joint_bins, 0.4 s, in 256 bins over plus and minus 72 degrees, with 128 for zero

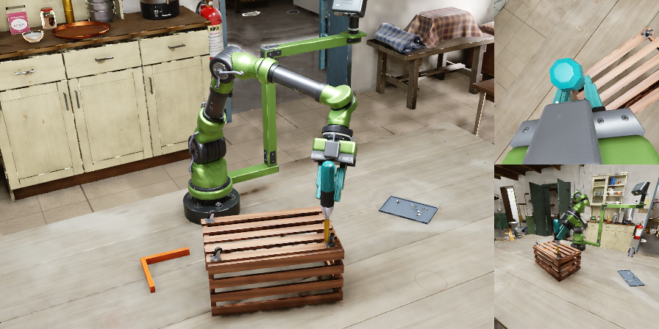R joints -4 22 29 84 -73 85 63, 490 100 276, 43 -41 -80, -69 -72 0, 29. Camera 1514 -548 981, -81 36 -46, 42 90 -4

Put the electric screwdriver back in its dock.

128 128 128 127 128 129 127 1
